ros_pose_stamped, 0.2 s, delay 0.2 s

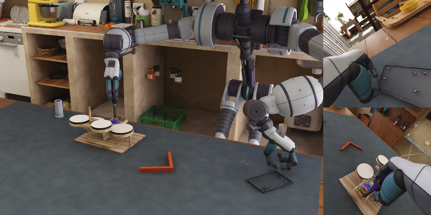R 611 -459 952, -1 0 -100, 94 34 -1, 25, tips 21 36 153, 34 81 154, 9 82 154. L 661 326 787, 3 3 -100, 8 -100 -3, 0, tips 24 -45 133, 27 -72 136, 9 -54 93. Base. Camera 2017 472 1547, -84 -41 -37, -44 90 0
right_pose: {position: {x: 0.6106, y: -0.4586, z: 0.9521}, orientation: {x: -0.575, y: -0.818, z: 0.004, w: 0.003}}
right_gripper: {position: 0.0250}
right_thumb: {thumb_x: 0.0210, thumb_y: 0.0359, thumb_z: 0.1527}
right_index: {index_x: 0.0335, index_y: 0.0805, index_z: 0.1542}
right_middle: {middle_x: 0.0094, middle_y: 0.0819, middle_z: 0.1537}
left_pose: {position: {x: 0.6613, y: 0.3264, z: 0.7866}, orientation: {x: -0.999, y: -0.041, z: -0.017, w: 0.014}}
left_gripper: {position: 0.0000}
left_thumb: {thumb_x: 0.0238, thumb_y: -0.0448, thumb_z: 0.1333}
left_index: {index_x: 0.0269, index_y: -0.0715, index_z: 0.1358}
left_middle: {middle_x: 0.0088, middle_y: -0.0544, middle_z: 0.0931}
base: {forward: 0.0000, left: 0.0000, turn_left: 0.000}

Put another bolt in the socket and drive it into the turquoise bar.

right_pose: {position: {x: 0.6108, y: -0.4585, z: 0.9548}, orientation: {x: -0.576, y: -0.818, z: 0.004, w: 0.003}}
right_gripper: {position: 0.0101}
right_thumb: {thumb_x: 0.0240, thumb_y: 0.0639, thumb_z: 0.1427}
right_index: {index_x: 0.0324, index_y: 0.0700, index_z: 0.1514}
right_middle: {middle_x: 0.0087, middle_y: 0.0679, middle_z: 0.1477}
left_pose: {position: {x: 0.6609, y: 0.3266, z: 0.7865}, orientation: {x: -0.999, y: -0.041, z: -0.018, w: 0.013}}
left_index: {index_x: 0.0269, index_y: -0.0715, index_z: 0.1357}
left_middle: {middle_x: 0.0087, middle_y: -0.0545, middle_z: 0.0932}
base: {forward: -0.0002, left: 0.0000, turn_left: 0.000}
